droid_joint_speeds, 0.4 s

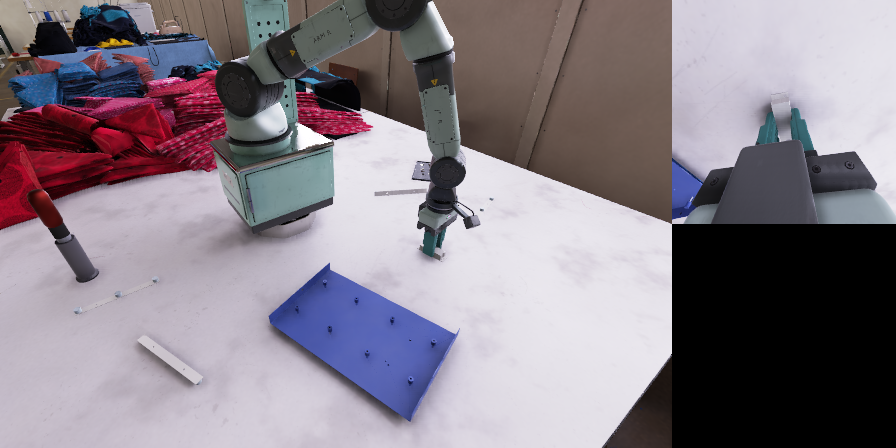R joints -34 58 2 106 -4 16 -150, 363 237 18, -2 1 -100, -16 99 1, 21. Camera 772 -308 553, -69 44 -58, 56 83 -3

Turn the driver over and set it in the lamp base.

[0.02, -0.14, 0.01, 0.07, 0.00, 0.07, 0.02, 1.00]
